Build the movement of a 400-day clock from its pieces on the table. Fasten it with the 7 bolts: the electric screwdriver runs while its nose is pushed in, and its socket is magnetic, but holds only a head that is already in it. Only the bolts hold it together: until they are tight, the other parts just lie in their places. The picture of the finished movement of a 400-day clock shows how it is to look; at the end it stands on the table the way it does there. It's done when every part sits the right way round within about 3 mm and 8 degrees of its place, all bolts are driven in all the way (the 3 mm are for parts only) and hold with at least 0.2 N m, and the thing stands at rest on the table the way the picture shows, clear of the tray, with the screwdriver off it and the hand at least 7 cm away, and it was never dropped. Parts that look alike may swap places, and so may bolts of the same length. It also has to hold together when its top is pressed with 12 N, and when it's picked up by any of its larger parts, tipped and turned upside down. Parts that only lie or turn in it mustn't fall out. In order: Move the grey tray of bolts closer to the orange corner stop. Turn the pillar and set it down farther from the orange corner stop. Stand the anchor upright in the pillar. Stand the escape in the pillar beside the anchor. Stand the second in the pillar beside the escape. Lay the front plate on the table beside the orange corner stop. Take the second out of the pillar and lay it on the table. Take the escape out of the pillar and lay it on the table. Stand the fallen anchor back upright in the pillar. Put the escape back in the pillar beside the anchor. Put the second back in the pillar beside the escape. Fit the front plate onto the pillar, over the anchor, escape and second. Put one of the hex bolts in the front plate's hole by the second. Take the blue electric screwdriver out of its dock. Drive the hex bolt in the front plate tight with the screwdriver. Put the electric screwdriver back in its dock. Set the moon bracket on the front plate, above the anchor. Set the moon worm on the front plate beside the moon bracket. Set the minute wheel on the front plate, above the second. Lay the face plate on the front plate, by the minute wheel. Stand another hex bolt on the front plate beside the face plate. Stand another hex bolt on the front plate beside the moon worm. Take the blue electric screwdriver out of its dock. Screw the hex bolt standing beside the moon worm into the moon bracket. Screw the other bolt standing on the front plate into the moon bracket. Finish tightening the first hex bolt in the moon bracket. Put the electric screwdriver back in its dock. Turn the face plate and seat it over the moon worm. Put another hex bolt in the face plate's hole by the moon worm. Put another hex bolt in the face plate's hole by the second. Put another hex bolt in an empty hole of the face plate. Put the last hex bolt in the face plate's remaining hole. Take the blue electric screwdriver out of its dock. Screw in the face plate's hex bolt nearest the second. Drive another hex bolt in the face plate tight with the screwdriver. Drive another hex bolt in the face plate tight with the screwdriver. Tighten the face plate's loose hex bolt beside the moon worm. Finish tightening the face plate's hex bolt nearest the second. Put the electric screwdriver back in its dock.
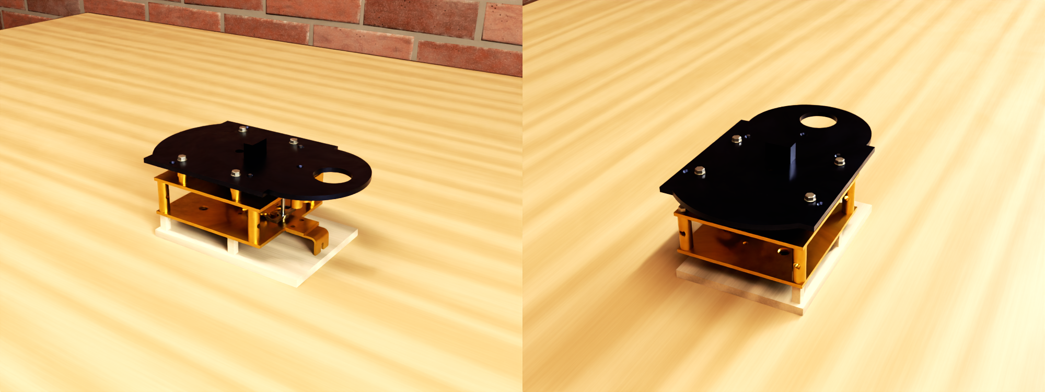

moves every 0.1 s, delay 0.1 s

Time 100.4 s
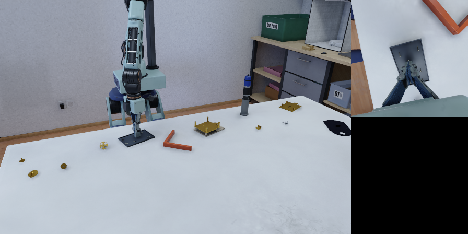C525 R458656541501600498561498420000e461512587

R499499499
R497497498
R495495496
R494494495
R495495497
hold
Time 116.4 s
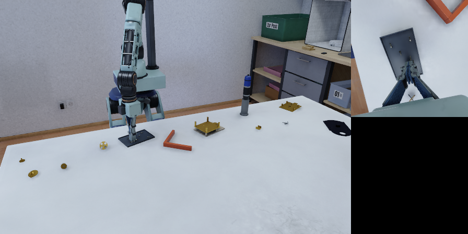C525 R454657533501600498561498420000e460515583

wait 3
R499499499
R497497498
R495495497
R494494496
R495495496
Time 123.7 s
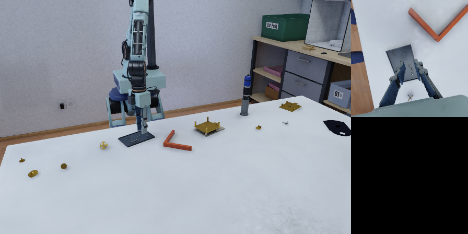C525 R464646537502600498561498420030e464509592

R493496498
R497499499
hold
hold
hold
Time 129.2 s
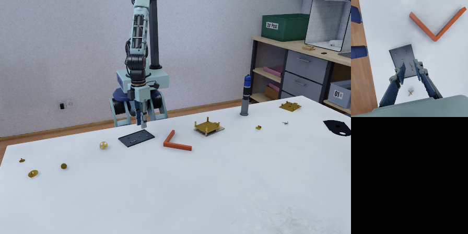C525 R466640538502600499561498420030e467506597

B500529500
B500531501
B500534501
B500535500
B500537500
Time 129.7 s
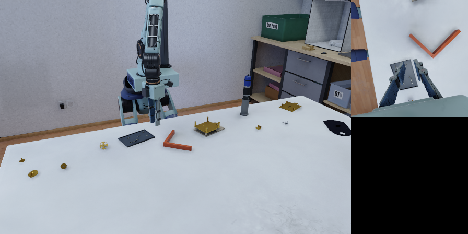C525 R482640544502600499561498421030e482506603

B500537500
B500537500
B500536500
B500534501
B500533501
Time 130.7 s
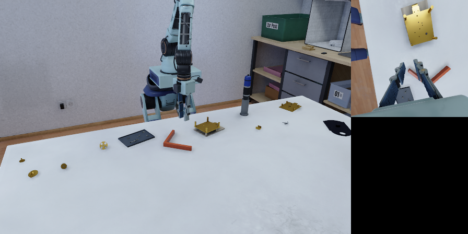C525 R515640557501600498561498421030e516506616

B500512500
B500507500
hold
hold
hold
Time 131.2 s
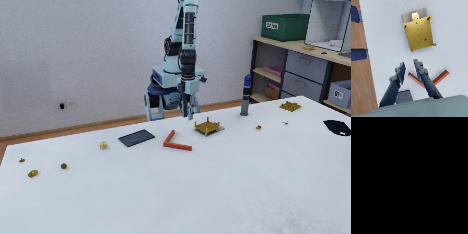C525 R519640558501600498561498421030e521506618

hold
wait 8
R504499500
R509498500500500500540
R519496500500500500540
R527494501500500500540
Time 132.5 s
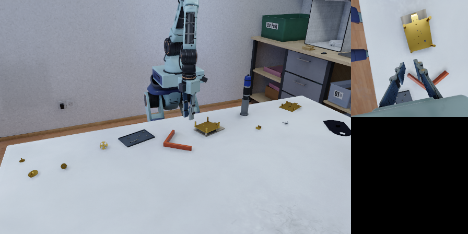C525 R520640558501600498561498421031e521506618

R535494501500500500540
R538495500501499500540
R535500500501499499535
R527506501
R516511501
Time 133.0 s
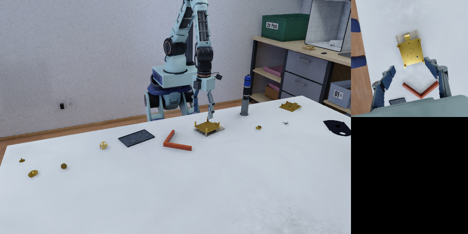C525 R538637558502600499561499421101e529507620

R508514500
R503513500
R501508500
R500504500
hold
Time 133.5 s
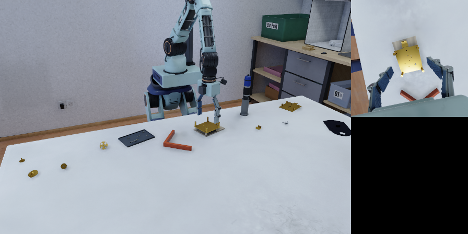C525 R543643558502600499561498421108e532510617

hold
hold
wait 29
R500502500
R500504500
R500509501
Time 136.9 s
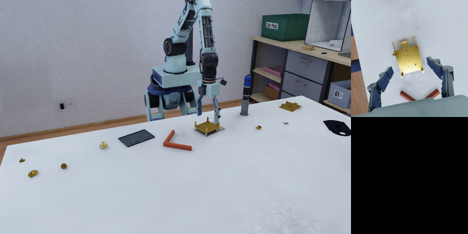C525 R543644558502600499561498421108e532511617

R500513501
R500515501499500501500
R500515501
R501513500
R500511500
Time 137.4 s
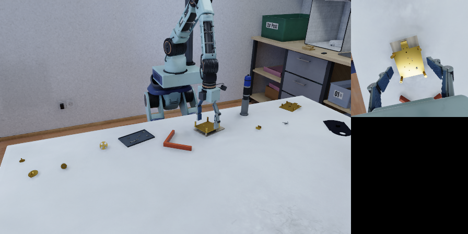C525 R543651559501600499561498421108e534514614

R500508500
R500505500
hold
R500501500
hold
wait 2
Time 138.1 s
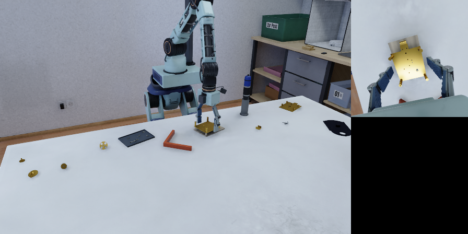C525 R543655559501600499561498421108e535516612

R500500500500500500466
hold
hold
hold
hold
hold
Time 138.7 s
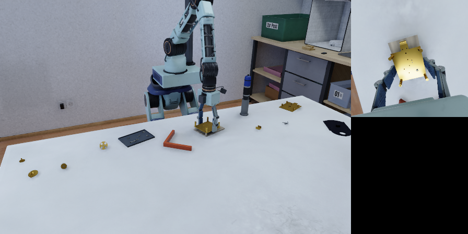C525 R543655559501600499561498421087e535516612

hold
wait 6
R500497500
R500494500
R501488500500501500500
R501481499500502500500
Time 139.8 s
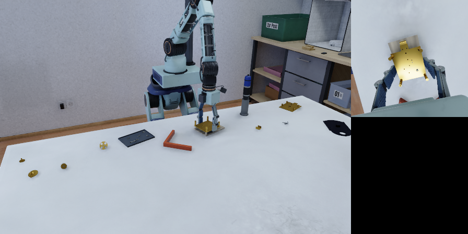C525 R543653559501600499561498421087e535515612

R502478498500506500500
R505481497500511500500
R509488494500519500500
R511495492500527500500
R512501491500531500500
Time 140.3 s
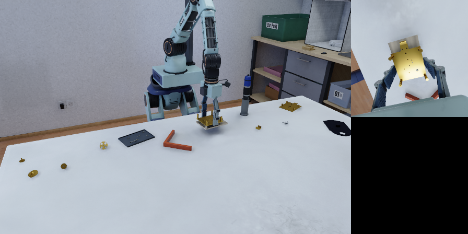C525 R546645557501600498541498409087e536512617

R514503490500533500500
R514504491500534500500
R514504490499534500500
R514504491499534499500
R514504490500534499500
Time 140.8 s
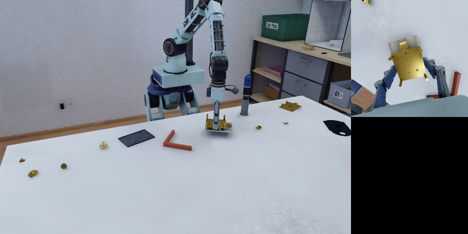C525 R553647551500600498479498402087e546518617

R512505492500530500500
R510507493499524500500
R507510495499517500500
R504511497500509500500
R501509498500504500500
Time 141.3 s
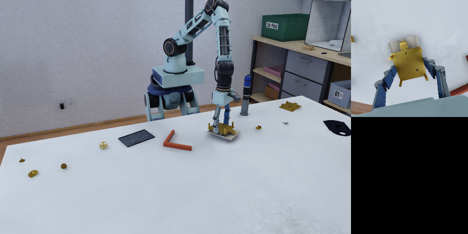C525 R558651547499600498438498422087e554525616

R500505500
R500502501
hold
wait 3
R500500500
R500501500
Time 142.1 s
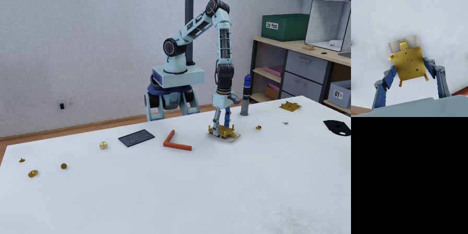C525 R558654547499600498436498423087e555528615

R500502500
R500502500
R500502500
R500502500
hold
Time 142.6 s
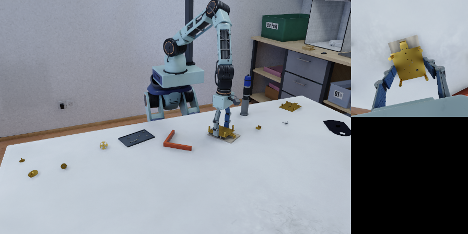C525 R558655547499600498436498423087e555528614

R500499500
hold
hold
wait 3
R500500500500501500514
R500500500500501500504
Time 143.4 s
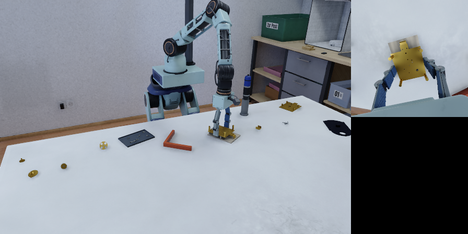C525 R558655547499600498437498423087e555528614

hold
hold
hold
hold
hold
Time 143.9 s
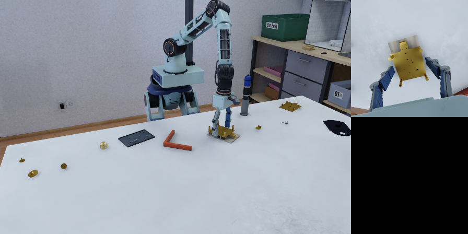C525 R558655547499600498436498423100e555528614

hold
hold
hold
R500500500500500500517
hold
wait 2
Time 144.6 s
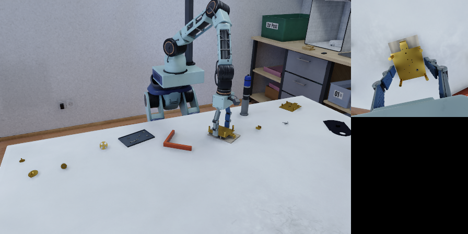C525 R558655547499600498436498423094e555528614

hold
R500498500
R499495500
R499490500
R500485500
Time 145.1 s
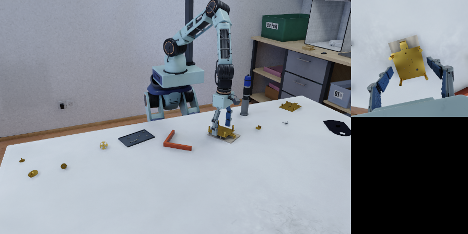C525 R558654547499600498436498423108e555528615

R501478500
R500474499
R500474500
R500478500
R500484500
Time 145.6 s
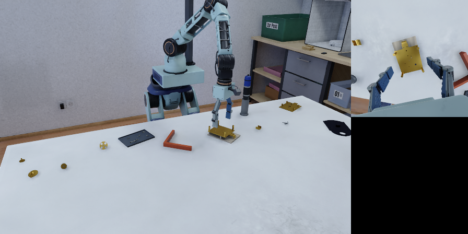C525 R558642547499600498436498423108e552522619

R500490500
hold
hold
hold
hold
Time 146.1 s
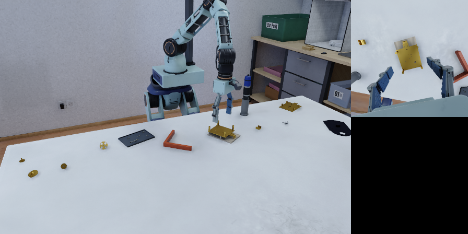C525 R558637547499600498436498423108e552520621

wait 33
R502500501500497500500
R506500502500494500460
R514501504500488500460
R523502507500480500460
R530502509500473500460
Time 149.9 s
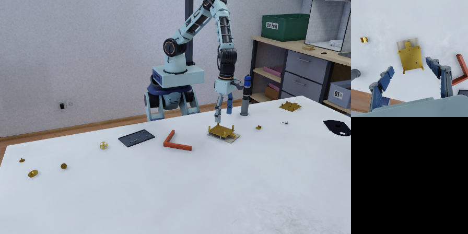C525 R561637548499600498444498417096e552520621

R536501511500469500460
R538502512499467500470
R539503512499465500500
R538502512500465501500
R538502512500465501500
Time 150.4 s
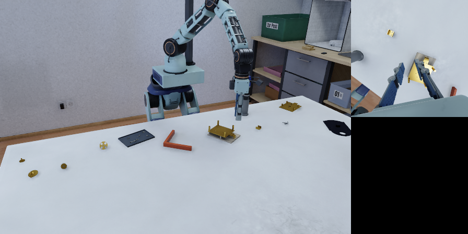C525 R581639554500600497499497400036e555520624

R538502513500466500500
R539502513500465500500
R539501513500466500500
R539502513501466500500
R538502512501466501500
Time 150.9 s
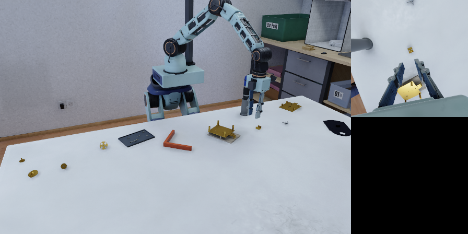C525 R600639561500600497556498417037e560524625

R538501511500466501500
R538501512500466500500
R538502513500465500500
R538503512500466500500
R539503512500465500500
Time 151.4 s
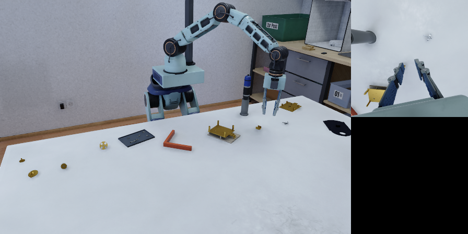C525 R623640569500600498597500475037e566532624

R537503512500466501500
R536504512500468501500
R532507510501472500500
R525511507501478500500
R516515504500485500500
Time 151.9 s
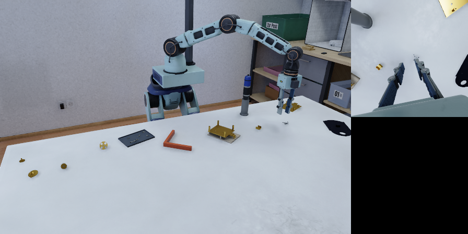C525 R643642577499600499593501536037e574546622

R509517503500492500500
R503514501
R501510500
R500505500
hold
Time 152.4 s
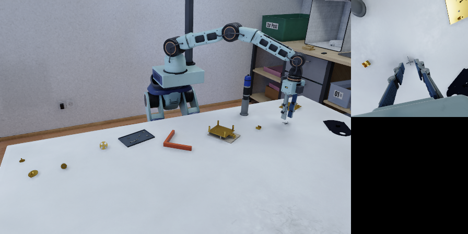C525 R647650578499600499587502549037e577555622

hold
hold
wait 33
R500502499500499500500
R500504499500498500500
R500506498500497500500
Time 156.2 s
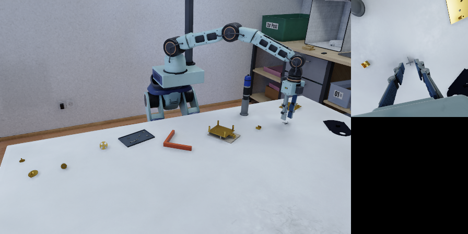C525 R647650578499600499587502549037e577555622

R501509497501496500500
R501512496501496500500
R501512497501497500500
R501509499
R500506500
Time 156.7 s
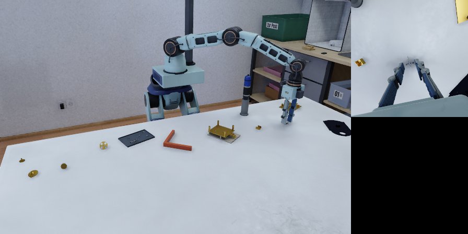C525 R647655577499600500584501554037e577560620

R500503500
hold
R500500500
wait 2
R500500500
R500502500
R500504500
